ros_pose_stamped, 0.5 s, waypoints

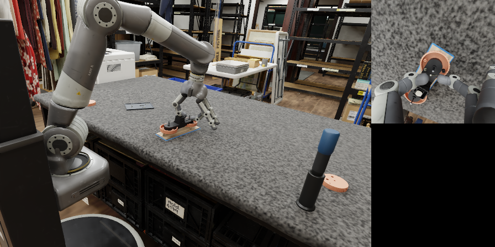R 519 -154 55, -4 12 -99, 30 -94 -13, 17, tips 0 -22 158, 30 124 157, 0 19 160, -30 125 157. Base. Camera -236 -680 427, 75 53 -40, 60 -80 7
pose: {position: {x: 0.5193, y: -0.1543, z: 0.0548}, orientation: {x: -0.986, y: -0.155, z: 0.011, w: 0.063}}
gripper: {position: 0.0172}
thumb: {thumb_x: 0.0000, thumb_y: -0.0215, thumb_z: 0.1576}
index: {index_x: 0.0303, index_y: 0.1244, index_z: 0.1573}
middle: {middle_x: 0.0000, middle_y: 0.0190, middle_z: 0.1602}
ring: {ring_x: -0.0303, ring_y: 0.1247, ring_z: 0.1568}
base: {forward: 0.0000, left: 0.0000, turn_left: 0.000}

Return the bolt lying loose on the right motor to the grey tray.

pose: {position: {x: 0.5194, y: -0.1544, z: 0.0485}, orientation: {x: -0.986, y: -0.155, z: 0.010, w: 0.063}}
gripper: {position: 0.0174}
thumb: {thumb_x: 0.0000, thumb_y: -0.0213, thumb_z: 0.1581}
index: {index_x: 0.0303, index_y: 0.1245, index_z: 0.1575}
middle: {middle_x: 0.0000, middle_y: 0.0185, middle_z: 0.1601}
ring: {ring_x: -0.0303, ring_y: 0.1247, ring_z: 0.1567}
